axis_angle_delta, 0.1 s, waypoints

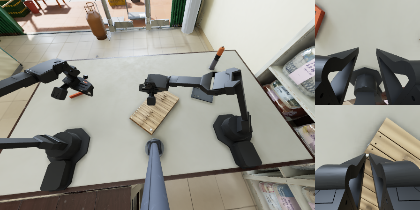R 355 -17 46, 32 -3 -95, -11 -99 0, 6. L 302 342 149, 1 0 -100, -48 -88 -1, 34. Head -6 60. Camera -94 -7 652, 50 -5 -87, -10 -100 0

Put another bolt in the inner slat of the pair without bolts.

right position: 0.0 0.0 -0.4; rotation: -0.52 0.82 -0.22 0.3; gripper: 0.2
left position: 0.0 0.0 -0.1; rotation: 0.27 0.70 -0.67 0.4; gripper: 3.3
